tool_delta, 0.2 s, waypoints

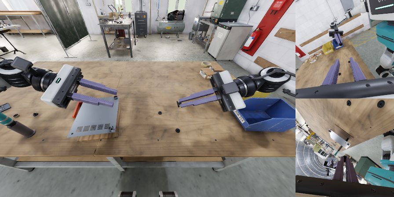R 133 275 251, -92 39 -1, 20 46 -87, 8. L -126 242 245, 93 37 0, -12 29 -95, 38. Base. Head 0 45. Camera 534, 0 71 71, 100 0 0

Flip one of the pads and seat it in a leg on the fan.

R476488520509484500492 L510495518505515498500
